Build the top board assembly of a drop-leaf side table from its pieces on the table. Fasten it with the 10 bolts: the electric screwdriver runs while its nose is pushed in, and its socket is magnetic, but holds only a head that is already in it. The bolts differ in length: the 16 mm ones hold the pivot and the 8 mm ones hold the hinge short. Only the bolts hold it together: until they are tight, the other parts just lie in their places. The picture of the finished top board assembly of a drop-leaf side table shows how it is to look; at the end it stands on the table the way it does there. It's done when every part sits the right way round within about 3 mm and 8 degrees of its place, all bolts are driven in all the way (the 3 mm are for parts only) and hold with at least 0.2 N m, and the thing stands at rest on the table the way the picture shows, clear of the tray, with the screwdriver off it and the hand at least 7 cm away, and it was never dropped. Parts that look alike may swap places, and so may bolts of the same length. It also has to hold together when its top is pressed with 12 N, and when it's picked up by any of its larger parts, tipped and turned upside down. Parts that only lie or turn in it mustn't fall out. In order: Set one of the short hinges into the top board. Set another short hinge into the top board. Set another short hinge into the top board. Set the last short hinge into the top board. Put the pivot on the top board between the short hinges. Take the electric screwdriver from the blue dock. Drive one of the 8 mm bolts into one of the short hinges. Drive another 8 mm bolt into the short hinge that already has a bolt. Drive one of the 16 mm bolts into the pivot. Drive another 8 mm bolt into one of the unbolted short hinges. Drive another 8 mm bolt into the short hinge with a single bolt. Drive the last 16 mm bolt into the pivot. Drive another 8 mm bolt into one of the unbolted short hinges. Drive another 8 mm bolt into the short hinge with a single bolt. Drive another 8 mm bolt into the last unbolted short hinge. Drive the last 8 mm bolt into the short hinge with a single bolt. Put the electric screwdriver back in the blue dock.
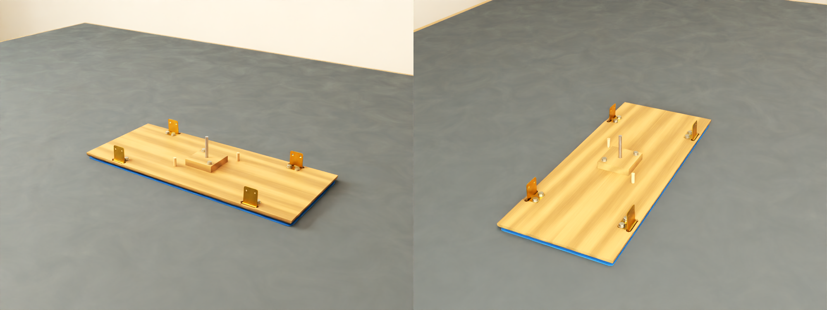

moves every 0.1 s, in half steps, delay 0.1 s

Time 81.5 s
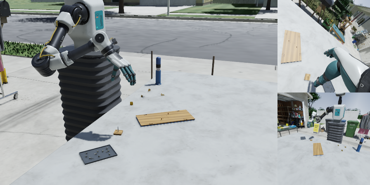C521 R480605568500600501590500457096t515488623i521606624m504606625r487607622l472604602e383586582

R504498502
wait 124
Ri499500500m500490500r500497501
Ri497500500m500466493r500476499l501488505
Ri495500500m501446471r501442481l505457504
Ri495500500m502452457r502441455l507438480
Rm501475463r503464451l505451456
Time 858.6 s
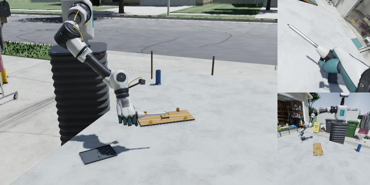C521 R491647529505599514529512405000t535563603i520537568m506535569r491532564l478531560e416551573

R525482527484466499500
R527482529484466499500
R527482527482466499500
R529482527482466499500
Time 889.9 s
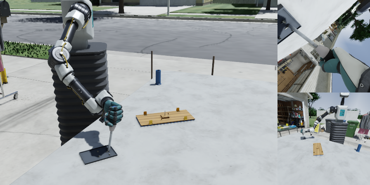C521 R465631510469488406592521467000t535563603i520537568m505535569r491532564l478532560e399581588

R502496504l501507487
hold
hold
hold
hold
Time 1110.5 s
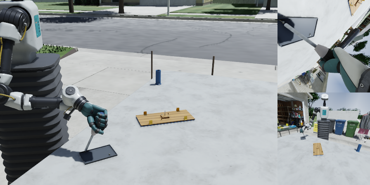C521 R462639500532530410577546543000t535564602i520538567m506535568r491532563l477534557e353608534

R536526497505502534500
R534526497505502532500
R532526497505502532500
R530530497505502534500
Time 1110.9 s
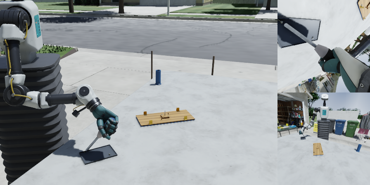C521 R469645499523538411565562544000t535564602i520538567m505535568r491532563l477534557e369610540

R528532497505502534500
R526534497505502532500
R524534499505502532500l501509495
R522534499505502532500
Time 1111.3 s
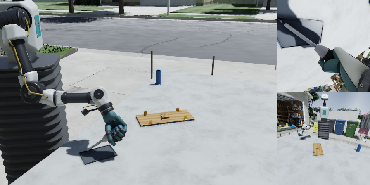C521 R475654498512545411549575544000t535564602i520538567m505535568r491532563l477534557e385608545

R518532499505502528500
R510524500503502522500
R504512500501500514500
R500500502502500506500
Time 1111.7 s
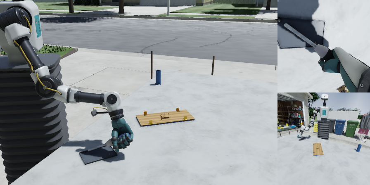C521 R478661497502547412535582545000t535564602i520538567m505535568r491532563l477534557e398603549

hold
hold
hold
hold
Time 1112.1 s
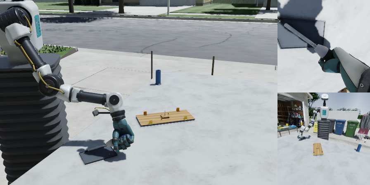C521 R478661497502548412533583545000t535564602i520538567m505535568r491532563l477534557e398603549

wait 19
Ri501509492
hold
hold
hold
hold
hold
hold
Ri501509491
hold
hold
hold
hold
hold
Rm500510493
hold
hold
hold
R488498490502510500500
R473504469502524502500
R471506465500524502500
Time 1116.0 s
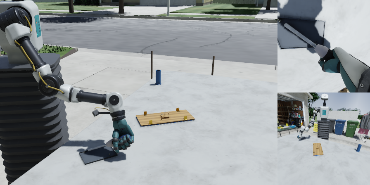C521 R476662495497548412536582544000t535564602i520538567m506535568r491532563l477534557e399602548

R481504483500512500500
R490504502
R494502506
R494498504
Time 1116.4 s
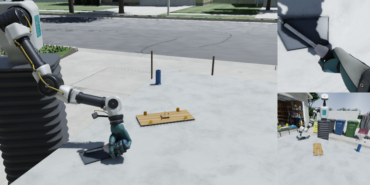C521 R473664492490548413539583540000t535564602i520538567m506535568r491532563l477534557e398602547

R494496504
R496496510500496500500
R499496522500486500500m500509493
R503496534500476498500i500509491
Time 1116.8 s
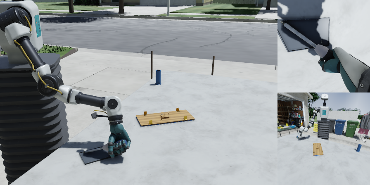C521 R472664493491548413537583541000t535564602i520538567m506535568r491532563l477534557e397603548

R506496542502470498500
R506496544502468498500
R504496546500468498500
R500498542500470500500
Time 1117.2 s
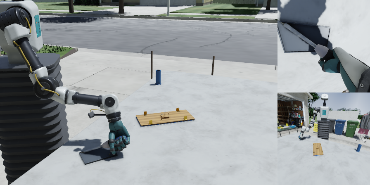C521 R474664501510548413528582549000t535564602i520538567m506535568r491532563l477534557e390607550

R497498534500474500500
R495498522500484498500i501509491
R494496510l501509494
R494496502
